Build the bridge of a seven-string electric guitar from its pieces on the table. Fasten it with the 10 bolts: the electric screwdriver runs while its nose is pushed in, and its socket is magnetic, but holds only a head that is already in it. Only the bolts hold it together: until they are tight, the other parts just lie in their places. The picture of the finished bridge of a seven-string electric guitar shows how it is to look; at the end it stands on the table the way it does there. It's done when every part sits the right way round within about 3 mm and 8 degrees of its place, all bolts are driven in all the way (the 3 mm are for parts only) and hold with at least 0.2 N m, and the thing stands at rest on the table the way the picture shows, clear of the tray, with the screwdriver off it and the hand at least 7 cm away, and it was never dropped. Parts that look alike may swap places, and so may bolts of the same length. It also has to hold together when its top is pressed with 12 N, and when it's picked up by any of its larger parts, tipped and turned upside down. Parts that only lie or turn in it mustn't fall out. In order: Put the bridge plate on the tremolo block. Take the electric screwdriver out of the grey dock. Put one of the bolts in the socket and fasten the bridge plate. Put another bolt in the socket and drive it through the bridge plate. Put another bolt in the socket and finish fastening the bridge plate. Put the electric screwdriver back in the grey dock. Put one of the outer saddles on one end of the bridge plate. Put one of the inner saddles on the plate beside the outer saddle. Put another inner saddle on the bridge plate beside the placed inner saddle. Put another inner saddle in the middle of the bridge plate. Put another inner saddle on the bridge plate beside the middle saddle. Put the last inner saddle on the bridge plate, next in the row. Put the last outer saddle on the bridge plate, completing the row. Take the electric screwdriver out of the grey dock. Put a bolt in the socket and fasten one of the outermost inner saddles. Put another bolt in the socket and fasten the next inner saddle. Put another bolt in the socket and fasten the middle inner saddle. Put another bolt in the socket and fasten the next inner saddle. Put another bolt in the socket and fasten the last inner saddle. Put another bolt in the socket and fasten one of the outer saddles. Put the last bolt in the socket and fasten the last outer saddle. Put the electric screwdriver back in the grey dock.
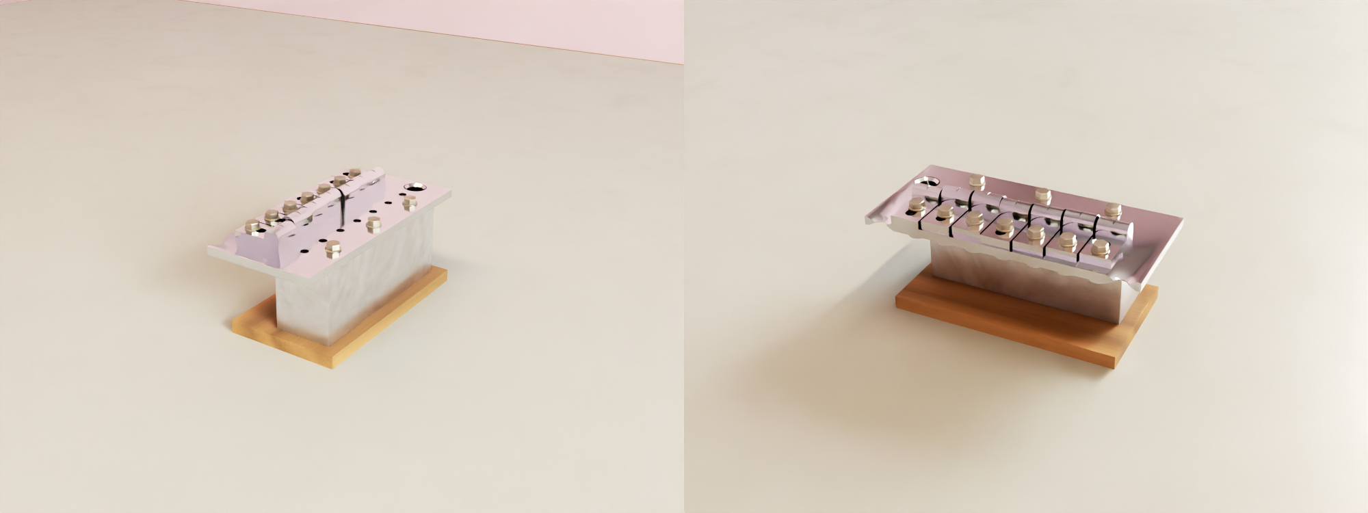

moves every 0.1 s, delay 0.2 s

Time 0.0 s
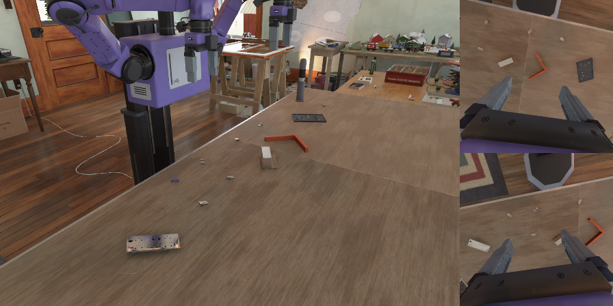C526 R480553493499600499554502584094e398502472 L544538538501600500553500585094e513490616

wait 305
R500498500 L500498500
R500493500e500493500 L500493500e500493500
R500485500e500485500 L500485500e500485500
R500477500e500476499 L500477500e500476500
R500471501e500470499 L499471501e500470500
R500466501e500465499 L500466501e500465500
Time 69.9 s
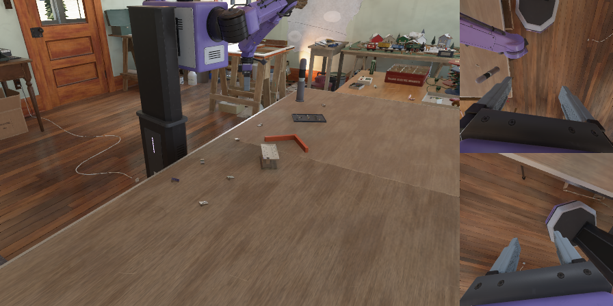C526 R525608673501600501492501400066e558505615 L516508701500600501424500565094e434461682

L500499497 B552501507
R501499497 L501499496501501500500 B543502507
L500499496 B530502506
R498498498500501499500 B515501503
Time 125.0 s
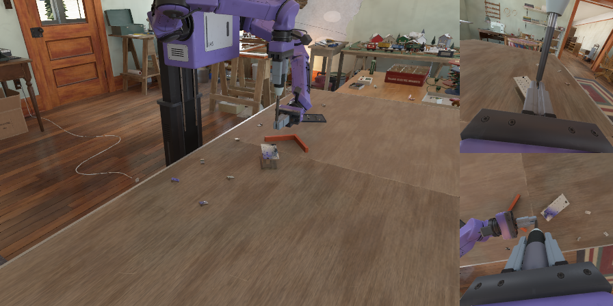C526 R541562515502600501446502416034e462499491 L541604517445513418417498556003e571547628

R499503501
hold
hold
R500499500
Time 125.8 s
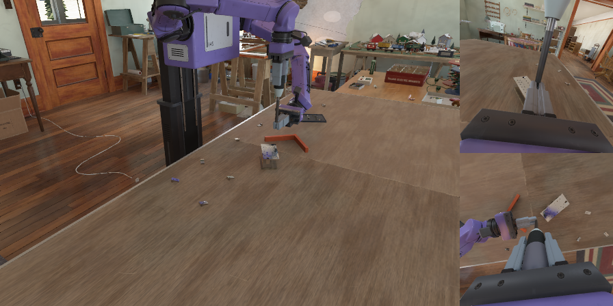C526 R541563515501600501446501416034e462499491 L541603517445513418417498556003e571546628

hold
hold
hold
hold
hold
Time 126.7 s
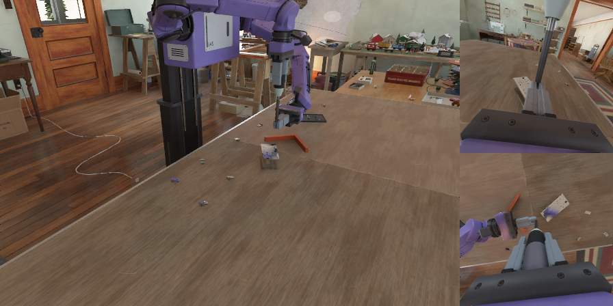C526 R541563515501600501446501416034e462499491 L541603517445512418417498556003e571547628

hold
hold
hold
hold
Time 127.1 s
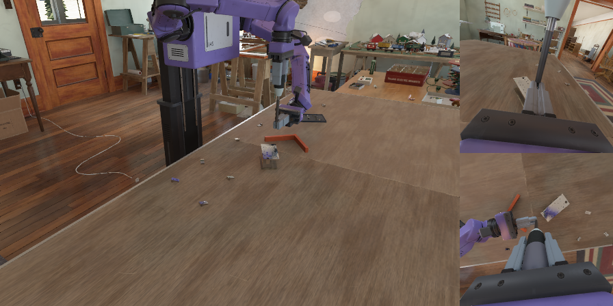C526 R541563515502600501446501416034e462499491 L541603517445512418417498556003e571547628

hold
hold
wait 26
L500501500500500500514
hold
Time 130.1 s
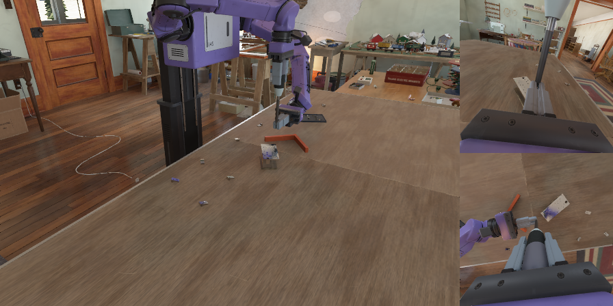C526 R541563515502600501446501416034e462499491 L541603517445512418417498556003e571547628

hold
hold
hold
hold
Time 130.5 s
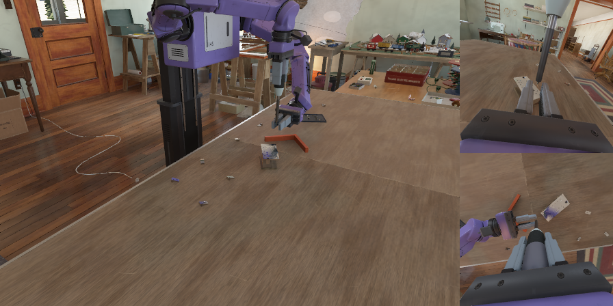C526 R541562515502600501446502416034e462499491 L541604517445512418417498556017e571547628

R500498500 L501498502
R497495496 L505493510499501499500
R494494491 L511485519498503498500
R487503480 L513471527496508496500
R482515470 L512458531494513494500
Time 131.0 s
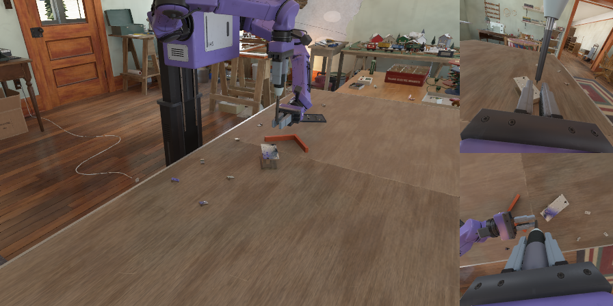C526 R540561514502600501446502416034e460499491 L543601520444512418417499556017e573545631

R478524464 L510451531493516492500
R478526464 L509449529493517492497
R480524468499500500500e478519492 L510449530493517491509
R484521474 L510448532492518490497
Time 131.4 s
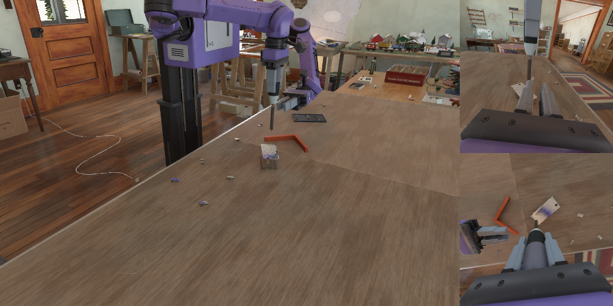C526 R533569502502600501446502416034e452504487 L547586531432512428428511569014e579531638

R489517484 L510448533493518489500
R494514492 L510449532493518488500
R498509497 L511450532494517487497
L510451534494517487500e499468520
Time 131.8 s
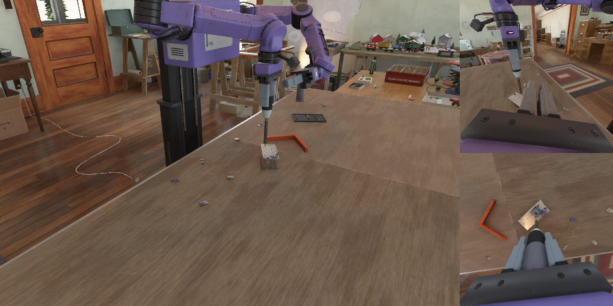C526 R529576495502600500446501416034e447509486 L552567542420516442447526580011e581517644

L511454539495516486504
L513459543495516485500
L516471550496515484500
L519486554496515483500
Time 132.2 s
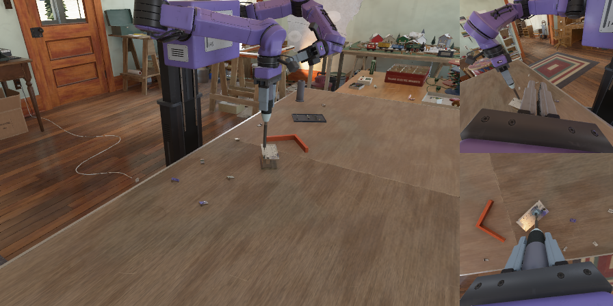C526 R529577494502600500446501416034e447510485 L556550555414528456469539586010e580505653

L521506554497514482500
L520522550498514482500
L518536544499513481500
L516544539500513481500
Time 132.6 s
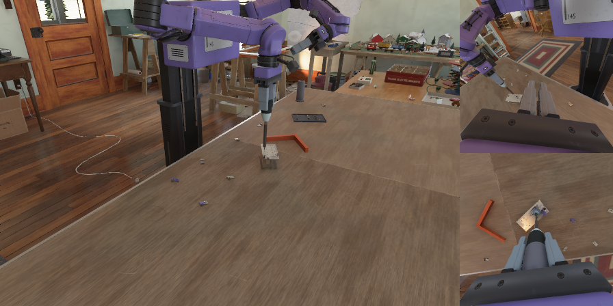C526 R529577494502600500446501416034e447510486 L563550573416545469493548588010e579499663

L514548533500512480500e501503510
L513550529500511479500
L513551526501509479500
L513551525501508479500
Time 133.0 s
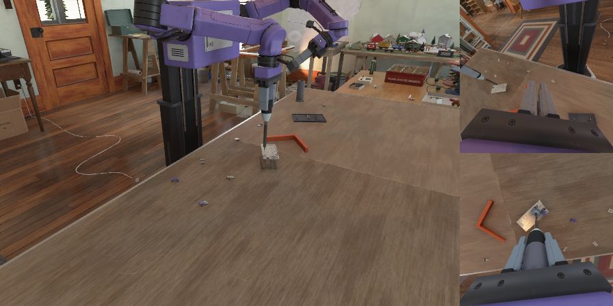C526 R529577494502600500446501416034e447509485 L569566585426564480517547587010e579500667

L513550525501508478500
L512548524501507478500e499501508
L513545522502506478500
L513544521503505478500
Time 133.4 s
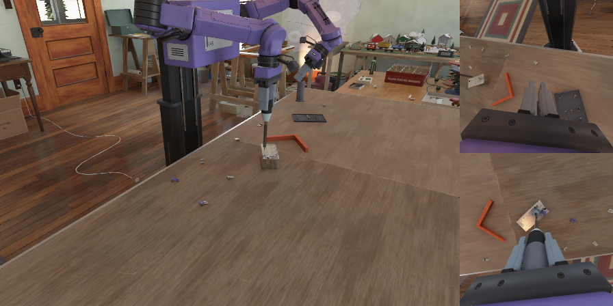C526 R529577494502600500446501416034e447509485 L573582593441580487535540585010e579500669

L514544521503505478500e499499500
L514544521503505478500
L514543521503504478500
L514541520503504478500e500494488
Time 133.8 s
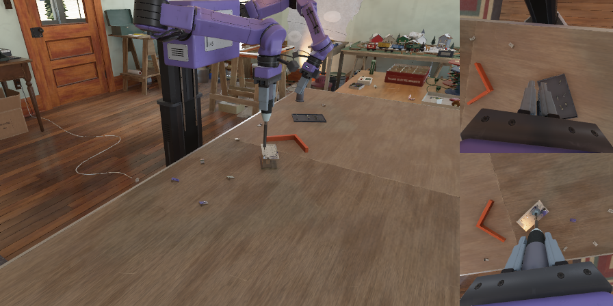C526 R529577494502600500446501416034e447510486 L578600602467594494551523583010e579500670

L513539519503503478500
L511537516503502480500
L508531510502501485500e501499474
L504524505501501491500
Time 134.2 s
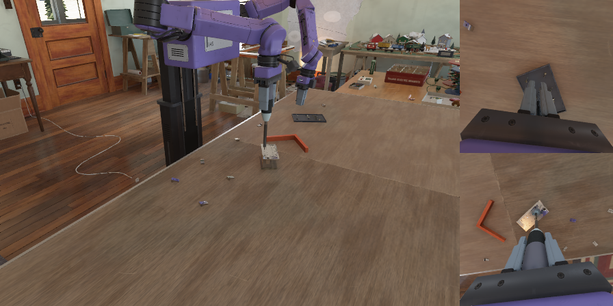C526 R529577495502600500446501416034e447509485 L583615608493600499558505581010e579498663

L502514502
hold
L500501501
hold
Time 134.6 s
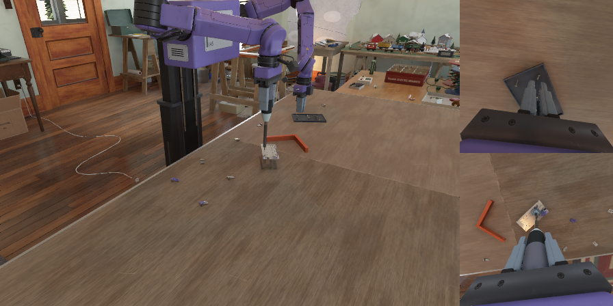C526 R529577494502600500446501416034e447509485 L584621610501600500559500580010e579499658

hold
hold
hold
hold
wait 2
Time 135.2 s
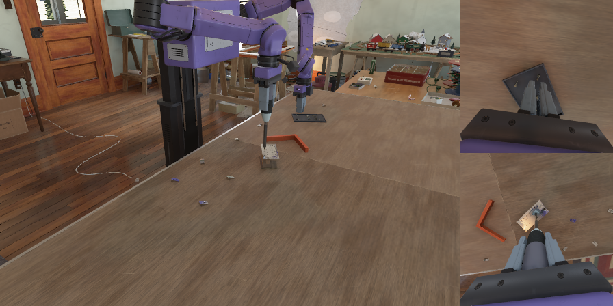C526 R529577494502600500446501416034e447509485 L584621610501600500559500581010e579499658

hold
hold
hold
hold
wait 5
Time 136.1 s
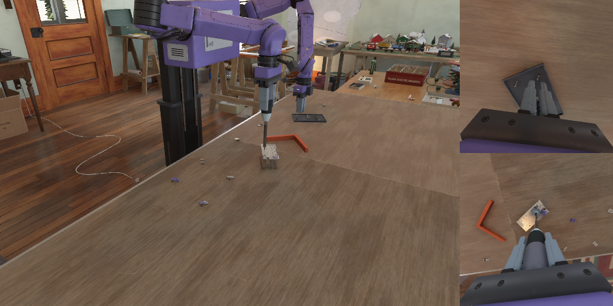C526 R529577494502600500446501416034e447509485 L584621610501600500559500581010e579499658

hold
hold
hold
hold
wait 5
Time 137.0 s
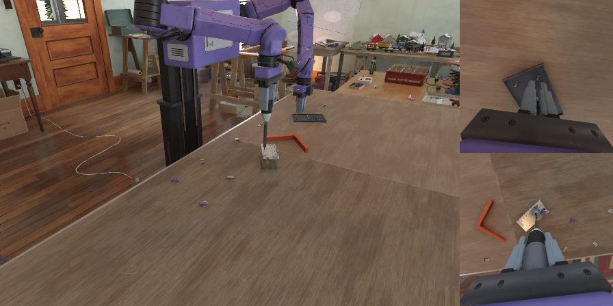C526 R529577494502600500446501416034e447509485 L584621610501600500559500581010e579499658

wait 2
L500501500
L499503500500502500500
L499505500500503500500
L499506501500503500500
L499506500500503500500
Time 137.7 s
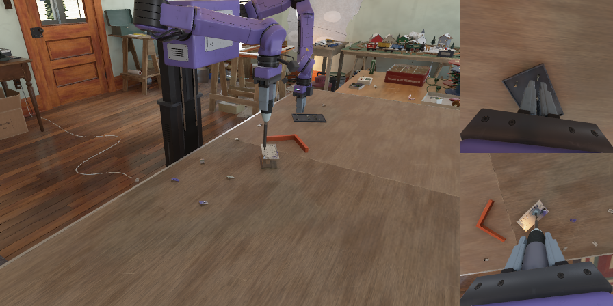C526 R529577494502600500446501416034e447509485 L584622610501600500561500579010e580500657

L498505500500503500500
L498505500500503500500
L499505500
L500505500
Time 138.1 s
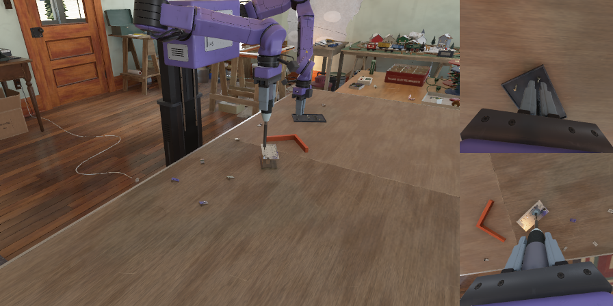C526 R529577494502600500446501416034e447509485 L583624610500600500564500577010e580502656

L501505500
L500504501
L500504501
L499503501
